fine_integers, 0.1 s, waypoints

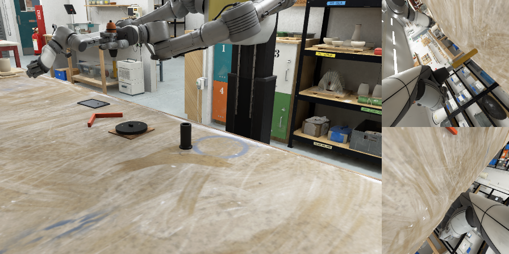R 790 -578 200, 68 -61 -41, 42 78 -47, 0, tips 19 45 122, 20 56 123, 7 48 68, -11 47 60. L 731 -59 349, 92 38 -7, -37 93 5, 0, tips 22 -64 115, 21 -41 73, 5 -40 72, -10 -37 66. Base. Camera 1307 857 457, -69 -63 -35, -67 74 1
78985,-57754,20011,2053,20732,-8044,0,1874,4493,12209,1980,5641,12306,731,4820,6806,-1110,4688,6041,73058,-5908,34887,-2755,16255,3334,0,2247,-6392,11525,2130,-4072,7280,547,-3997,7226,-1019,-3692,6616,0,0,0

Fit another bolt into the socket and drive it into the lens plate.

82136,-50821,24011,2013,18403,-5897,0,1951,5062,11921,2048,5148,12006,728,4824,6802,-1109,4695,6043,72992,-5880,34833,-2797,16338,3316,0,2447,-7106,11051,2197,-4866,6018,523,-4913,6346,-1119,-4556,5902,-40,-85,0
